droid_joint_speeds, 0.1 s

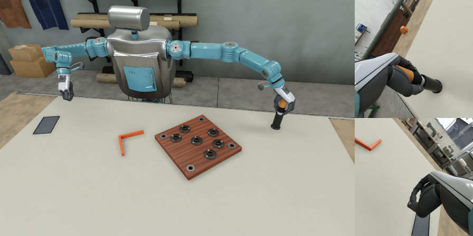R joints 92 75 -64 132 69 -76 48, 496 -279 904, 1 0 -100, 98 17 1, 0, tips 18 41 105, 20 52 108, 7 44 64. L joints 54 92 -39 54 71 -59 27, 396 824 868, -8 4 -100, -50 -86 0, 21, tips 15 -24 124, 24 -62 125, 6 -58 125. Torso joints 156. Base. Camera 1351 481 1550, -76 -16 -63, -18 98 -3

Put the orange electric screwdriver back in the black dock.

[0.00, -0.01, 0.00, -0.01, 0.00, 0.00, 0.00, 1.00, 0.000, 0.000, 0.000, 0.000, 0.000, 0.000, 0.000, 0.000, 0.000, 0.01, -0.02, 0.01, -0.02, -0.02, -0.01, -0.01, 0.78, 0.000, 0.031, 0.000, 0.001, -0.020, 0.000, 0.000, -0.020, 0.000, 0.000, 0.000, 0.000, 0.00]
